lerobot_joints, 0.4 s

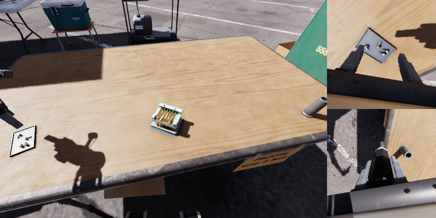R joints 90 73 -57 50 -113 115 -152, 378 -642 300, 0 0 -100, 83 55 0, 33. L joints 86 79 -97 80 -88 79 -35, 411 522 111, 0 -1 -100, -60 -80 1, 70. Torso joints 389. Base. Head 0 49. Camera 118 0 499, 66 0 -75, 0 -100 0
{"right_j1.pos": 90.4, "right_j2.pos": 73.0, "right_j3.pos": -57.3, "right_j4.pos": 50.2, "right_j5.pos": -112.7, "right_j6.pos": 114.9, "right_j7.pos": -151.5, "right_grip.pos": 30, "left_j1.pos": 85.5, "left_j2.pos": 78.7, "left_j3.pos": -96.7, "left_j4.pos": 80.0, "left_j5.pos": -88.3, "left_j6.pos": 79.1, "left_j7.pos": -35.5, "left_grip.pos": 63, "t1.pos": 389.3, "forward.pos": 0.0, "left.pos": 0.0, "turn_left.pos": 0.0, "pan.pos": -0.1, "tilt.pos": 49.0}

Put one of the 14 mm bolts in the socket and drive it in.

{"right_j1.pos": 90.0, "right_j2.pos": 73.3, "right_j3.pos": -57.2, "right_j4.pos": 50.6, "right_j5.pos": -112.4, "right_j6.pos": 114.7, "right_j7.pos": -151.3, "right_grip.pos": 0, "left_j1.pos": 85.6, "left_j2.pos": 78.1, "left_j3.pos": -100.8, "left_j4.pos": 75.8, "left_j5.pos": -87.0, "left_j6.pos": 75.3, "left_j7.pos": -36.2, "left_grip.pos": 63, "t1.pos": 392.0, "forward.pos": 0.0, "left.pos": 0.0, "turn_left.pos": 0.0, "pan.pos": -0.2, "tilt.pos": 49.0}
